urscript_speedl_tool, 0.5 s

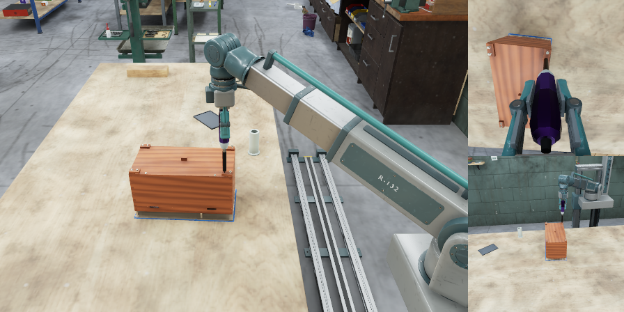R -26 573 1012, 1 100 2, 9 2 -100, 28. Base. Camera 899, 0 55 84, 100 0 0

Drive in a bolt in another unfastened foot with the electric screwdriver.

speedl(in_tool([0.000, -0.001, -0.003, 0.00, 0.00, 0.00]), a=5)
rq_move(255)
set_base([0.000, 0.000, 0.000])
